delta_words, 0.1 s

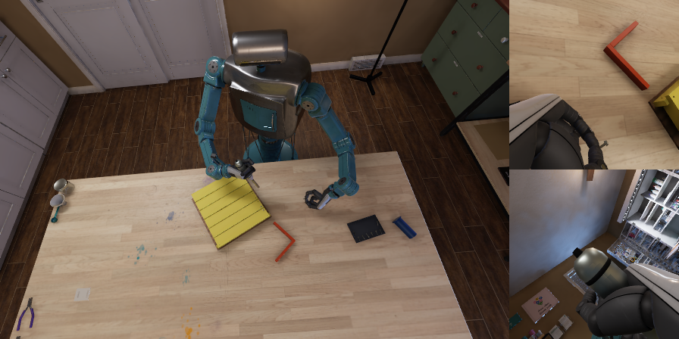R -46 885 489, 85 -28 45, 38 -27 -89, 0, tips 35 63 103, 20 37 69, 5 36 68. L 178 1082 393, -79 43 45, -4 -76 65, 0, tips 18 -40 106, 19 -53 107, 7 -45 63. Base. Camera 1157, -5 89 45, 100 6 0

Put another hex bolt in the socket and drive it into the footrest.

R left 16 up 7 away 24 tipnear 2 ccw 4 tipright 5t499501499i502508488m500510488 L left 46 up 6 away 23 cw 10 tipleft 13t501497498i501503498m500500501 B500500500
